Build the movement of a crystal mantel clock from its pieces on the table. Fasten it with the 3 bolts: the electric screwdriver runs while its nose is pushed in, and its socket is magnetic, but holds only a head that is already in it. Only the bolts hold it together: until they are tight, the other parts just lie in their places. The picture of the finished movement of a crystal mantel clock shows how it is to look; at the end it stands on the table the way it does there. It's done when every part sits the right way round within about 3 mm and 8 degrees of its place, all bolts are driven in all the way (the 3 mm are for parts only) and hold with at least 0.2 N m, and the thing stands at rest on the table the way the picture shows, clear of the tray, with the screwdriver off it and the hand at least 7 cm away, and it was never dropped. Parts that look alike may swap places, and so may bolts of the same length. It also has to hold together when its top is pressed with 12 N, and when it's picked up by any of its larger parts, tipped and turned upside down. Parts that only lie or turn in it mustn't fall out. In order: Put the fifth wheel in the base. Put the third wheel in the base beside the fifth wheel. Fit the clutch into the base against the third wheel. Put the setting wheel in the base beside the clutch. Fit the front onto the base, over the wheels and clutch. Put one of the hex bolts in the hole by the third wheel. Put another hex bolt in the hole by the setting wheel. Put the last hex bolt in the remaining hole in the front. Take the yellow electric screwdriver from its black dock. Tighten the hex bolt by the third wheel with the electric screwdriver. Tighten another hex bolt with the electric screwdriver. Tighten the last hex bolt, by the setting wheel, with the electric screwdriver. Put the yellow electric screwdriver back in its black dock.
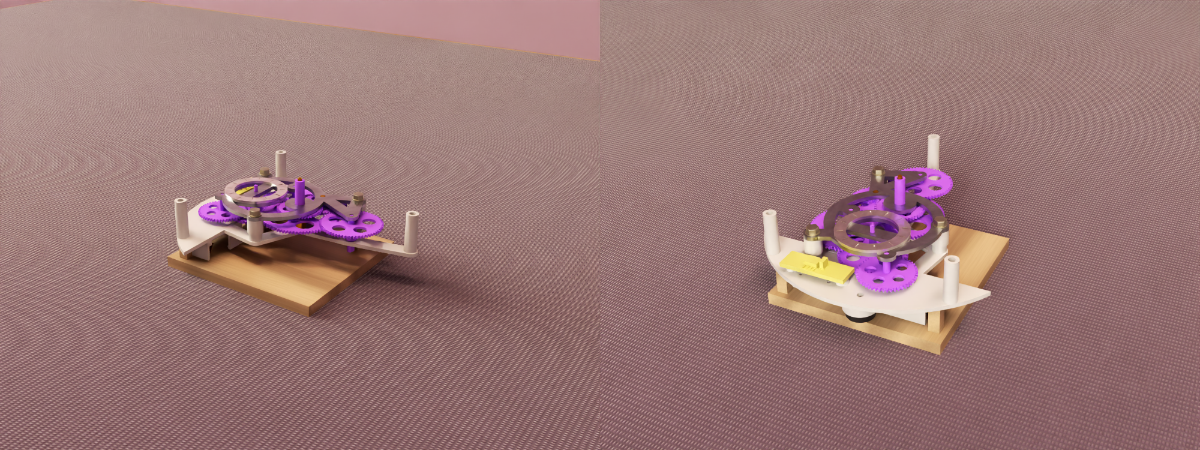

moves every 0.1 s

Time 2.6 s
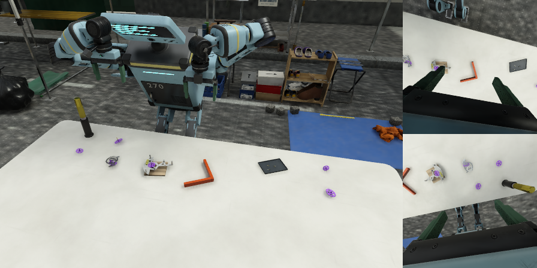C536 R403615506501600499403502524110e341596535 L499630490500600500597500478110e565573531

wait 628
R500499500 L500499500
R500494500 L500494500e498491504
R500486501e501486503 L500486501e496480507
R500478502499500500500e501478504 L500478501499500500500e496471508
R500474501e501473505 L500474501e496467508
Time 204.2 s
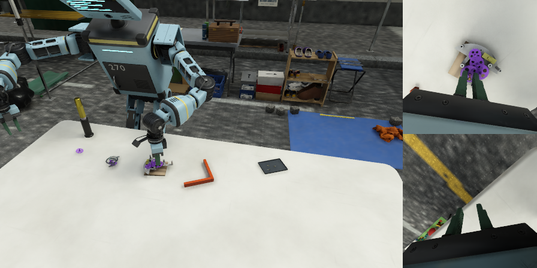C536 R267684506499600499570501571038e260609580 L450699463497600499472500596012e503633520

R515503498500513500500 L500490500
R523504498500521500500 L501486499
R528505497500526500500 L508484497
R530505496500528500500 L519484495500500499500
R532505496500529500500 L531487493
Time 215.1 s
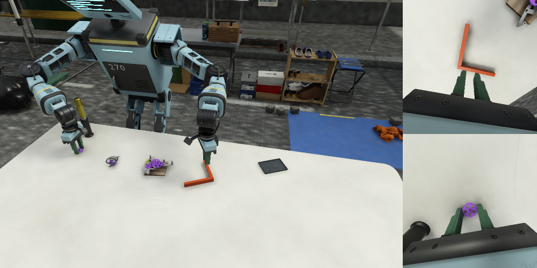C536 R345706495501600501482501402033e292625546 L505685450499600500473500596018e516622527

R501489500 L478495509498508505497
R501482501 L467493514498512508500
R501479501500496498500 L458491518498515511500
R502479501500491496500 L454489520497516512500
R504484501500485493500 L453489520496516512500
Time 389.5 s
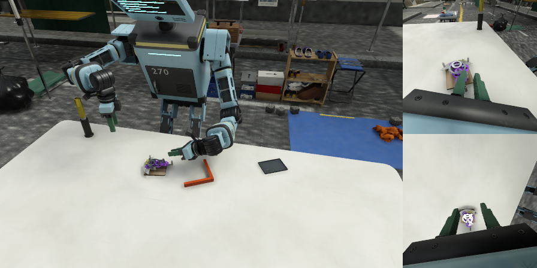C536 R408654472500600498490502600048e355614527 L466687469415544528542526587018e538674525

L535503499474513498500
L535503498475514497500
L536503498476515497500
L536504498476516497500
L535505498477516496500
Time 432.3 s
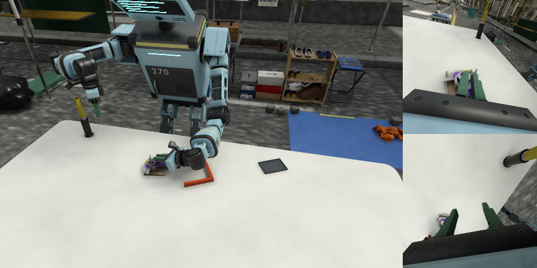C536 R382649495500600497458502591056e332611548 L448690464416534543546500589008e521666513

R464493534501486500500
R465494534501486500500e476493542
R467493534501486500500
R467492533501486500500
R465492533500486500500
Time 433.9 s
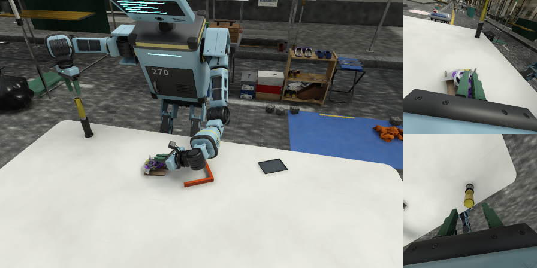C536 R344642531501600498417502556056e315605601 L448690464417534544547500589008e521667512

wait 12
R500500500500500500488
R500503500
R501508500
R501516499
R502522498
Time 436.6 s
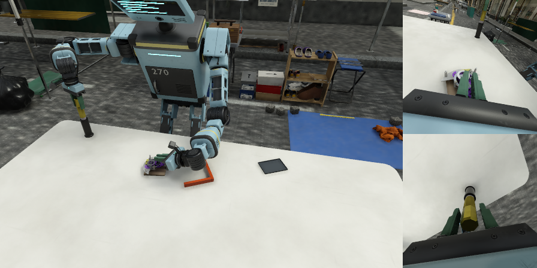C536 R345662531501600498417502556044e315608603 L449690464417534544547500589008e521667512

R500500500500500500462
hold
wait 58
R500499500
R500493500 L500498500
R500485499 L500497500
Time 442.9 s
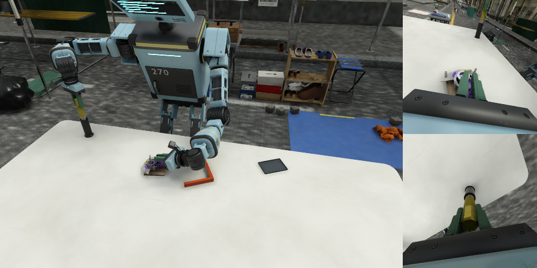C536 R345660531501600499417502556028e315608603 L448689464417534544547500588008e521667512

R500474499 L500498500
R500464499 L500500500
R500458499e500492494 L500502500
R501457499
R504462497 L500502500
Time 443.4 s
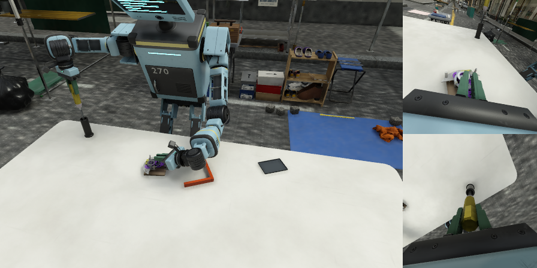C536 R345640530501600498417502556028e315605600 L448690464417534544547500589008e520665512

R510470494
R520480487e501496472
R530491481 L500499500
R536498478
R538502476
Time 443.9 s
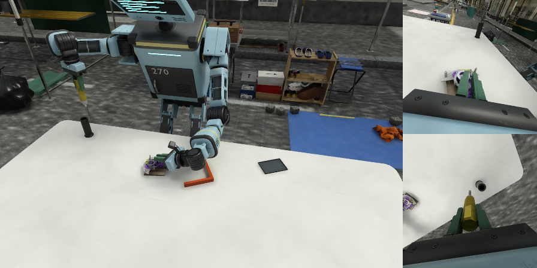C536 R359633521501600499417501556028e317604583 L448690464417534544547500589008e521666512

R539505476
R540505476e513499457
R540504476e515491460
R540503475
R540502474
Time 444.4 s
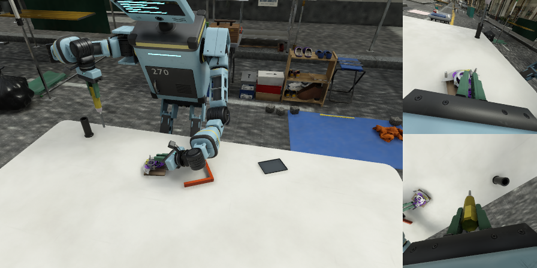C536 R381636508501600499417501556028e325602560 L448690464417534544547500588008e521666512

R540504474e524496461
R539503474e525486466
R538502476
R538503476
R538504476e530497469
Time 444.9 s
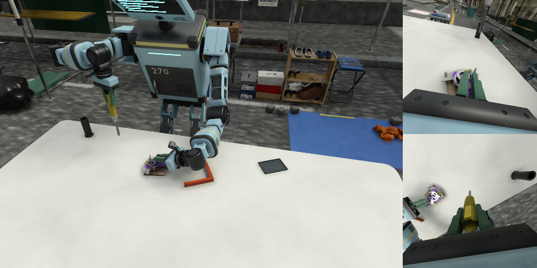C536 R403638494501600499417502556028e339599540 L448690464417534544547500589008e520665512

R539504476
R539503477
R540502476
R540503475
R540503475
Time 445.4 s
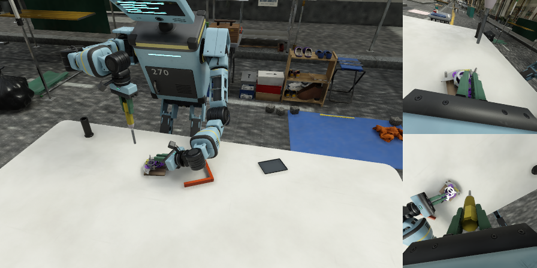C536 R425640480501600499417501556028e360598524 L448690464417534544547500588008e521667512

R539503476
R535502478
R529501481
R518501487
R508500494
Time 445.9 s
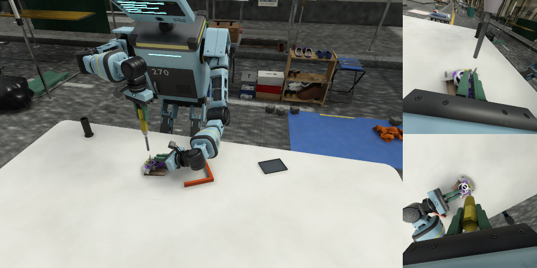C536 R440642471501600499417501556028e379598517 L448690464417534544547500588008e521667512

R502499498
hold
hold
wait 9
L500502500
L500505500
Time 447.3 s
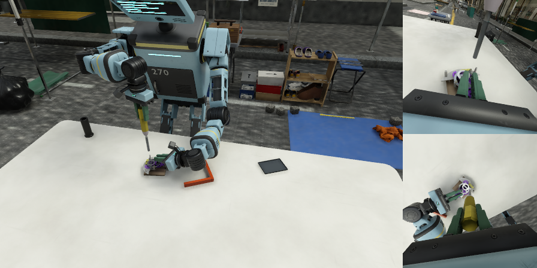C536 R440642470501600499417502556028e379598517 L448690464417534544547500589008e521667512

L500507500e499496499
L500509500
L501508500
L500507501
R500499500 L499503500
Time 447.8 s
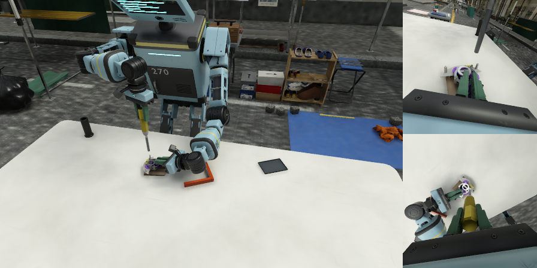C536 R440642470501600499417502556028e379598517 L448695464417534544547500589008e520666512

hold
L500500500
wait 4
L500502500
L500504500
L500505500
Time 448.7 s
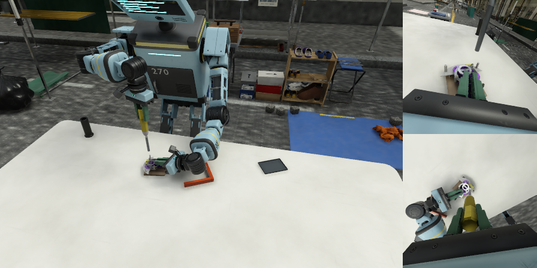C536 R440642470501600499417502556028e379598517 L448696464417534544547500588008e520666512

L500505500
hold
L500506501
hold
hold
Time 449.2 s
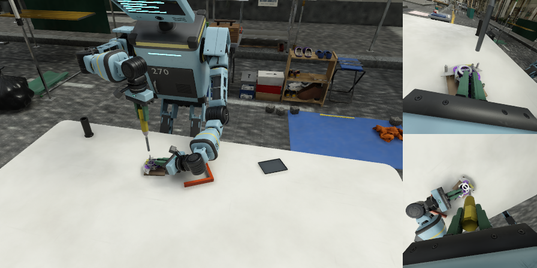C536 R440642470501600499417502556028e379598517 L448696464416533544547500589008e519665512

hold
hold
hold
hold
Le495502502
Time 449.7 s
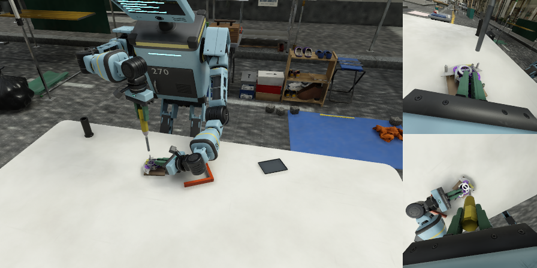C536 R440642470501600499417502556028e379598517 L448696464416533544547500589008e519665512

hold
hold
hold
hold
hold
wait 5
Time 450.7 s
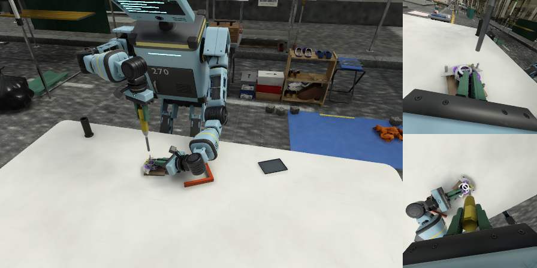C536 R440642470501600499417502556028e379598517 L448696464416533544547500589008e518665512

hold
hold
hold
hold
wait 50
R500501500
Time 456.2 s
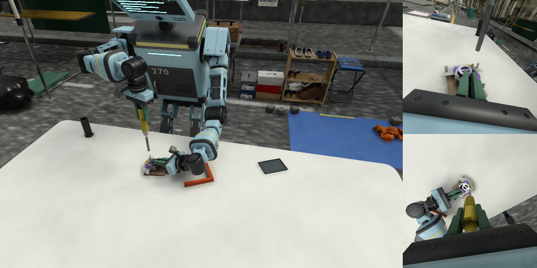C536 R440642470501600499417502556028e379598517 L448696464416533544547500589008e518666512

R499508500
R498515501
R498519501 L501507501
R498518500
R498513499
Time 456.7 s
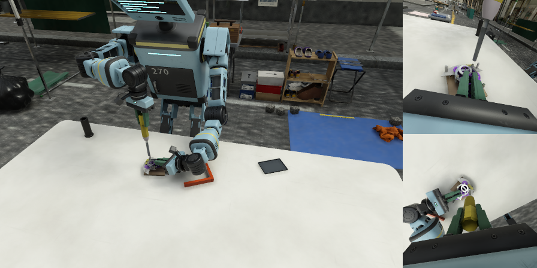C536 R439650471501600498417502556028e378602517 L448696464416533544547501589008e518665512

R499508499
hold
hold
R500499499
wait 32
R500500500
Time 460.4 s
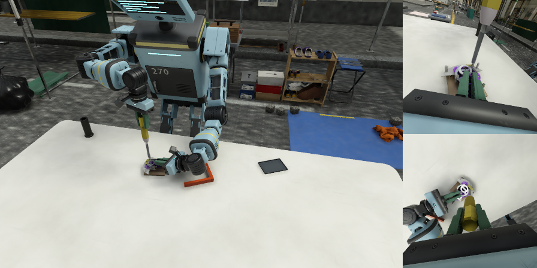C536 R439652471501600499417502556028e378603517 L448696464416532544547501589008e518665512

R500503500
R500505500
R500506500
R500506499
R500508499
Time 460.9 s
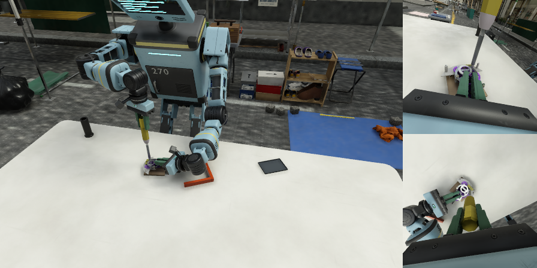C536 R439654471501600498417502556028e378604517 L448696464416533544546501589008e518665512

hold
hold
R500506500
hold
R499506499
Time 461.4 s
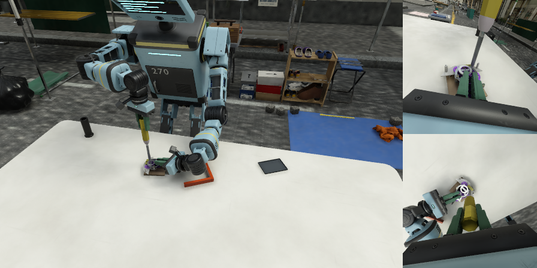C536 R440654471501600498417502556028e378605517 L448696464416533544546501589008e518665512

R499506499
hold
R500506499
R500507499
hold
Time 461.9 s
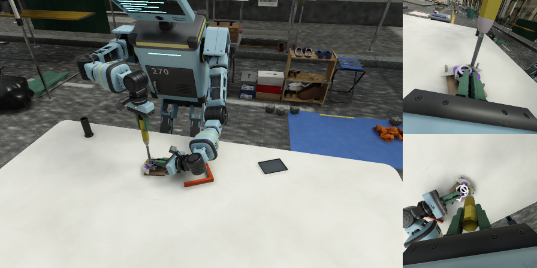C536 R439655471501600498417502556028e378605517 L448696464416533544546501589008e518665512

hold
hold
R500507500
hold
hold
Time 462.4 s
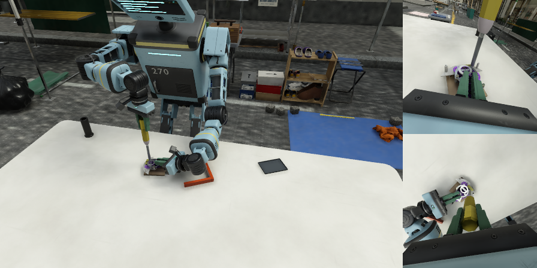C536 R440655471501600498417502556028e378605517 L448696464416533544546501589008e518665512

R499507499
hold
hold
hold
R500507499
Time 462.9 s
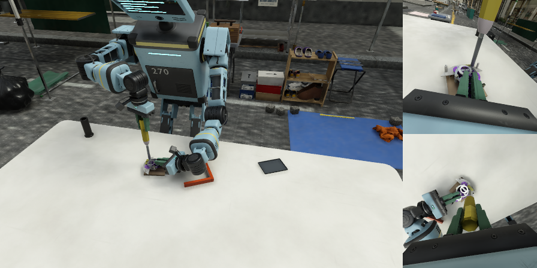C536 R439655471501600498417502556028e378605517 L448696464416532544546501589008e518665512

hold
hold
hold
R500507500
hold
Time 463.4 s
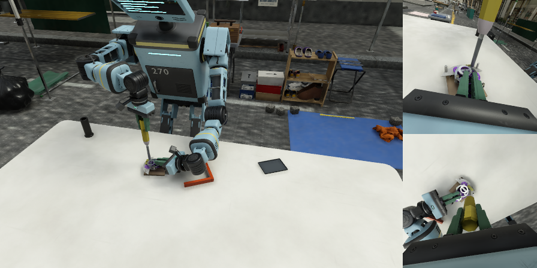C536 R440655471501600498417502556028e378605517 L448696464416533544547501589008e518665512

R499507499
R499507499
hold
hold
R499508499
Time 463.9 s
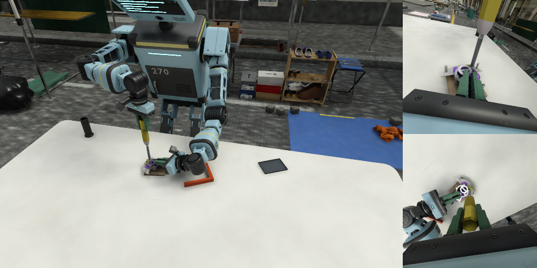C536 R439656471501600498417502556028e378605517 L448696464416533544547501589008e518665512

hold
R500507499500500500500
hold
hold
hold
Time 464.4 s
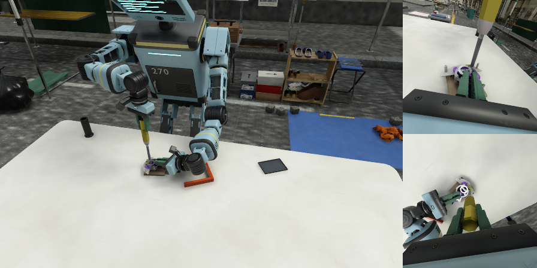C536 R439656471501600498417502556028e378605517 L448696464416533544547501589008e518665512

hold
hold
Re499511500
hold
R499505499
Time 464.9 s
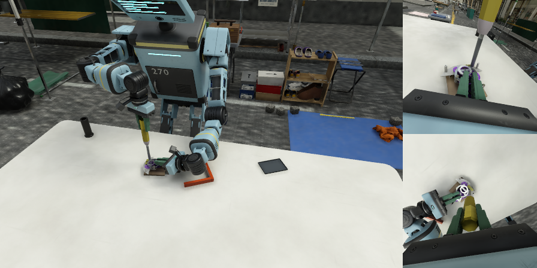C536 R440656471501600498417502556028e378607517 L448696464416533544547501589008e518666512

R499503499
R499498499
R499492500
R500487499
R500479498 L501507501
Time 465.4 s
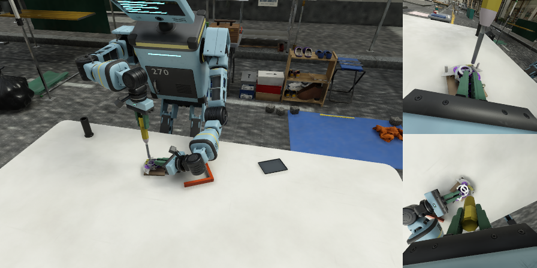C536 R439651471501600498417502556028e377605517 L448696464416532544547500588008e518666512

R504482494
R508487486
R511494478
R513501473
R512507476
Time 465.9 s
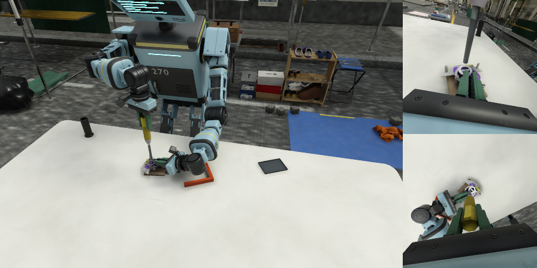C536 R445647461501600499417502556028e388602515 L448696464416533544547500588008e518666512

R509511483
R505513491
R503511497
R501506499
R500502500
